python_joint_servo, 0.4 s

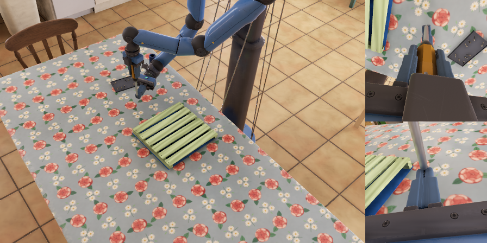R joints 14 -6 56 116 -50 44, 475 -155 90, 85 50 -18, 50 -86 0, 1. L joints -42 33 69 0 -102 57, 487 -149 250, -1 0 -100, 26 -97 0, 29. Torso joints 826. Base. Camera 1132 1090 1414, -41 -54 -74, -81 59 2
right.servo_j([0.239, -0.113, 0.973, 2.024, -0.865, 0.768])
right.gripper.move(0.001)
left.servo_j([-0.728, 0.577, 1.197, 0.004, -1.779, 0.994])
left.gripper.move(0.029)
torso.move(0.826)
base.move(0.000, 0.000, 0.000)

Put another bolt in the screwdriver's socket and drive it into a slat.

right.servo_j([0.239, -0.111, 0.970, 2.025, -0.866, 0.767])
right.gripper.move(0.016)
left.servo_j([-0.728, 0.573, 1.205, 0.006, -1.778, 0.994])
left.gripper.move(0.000)
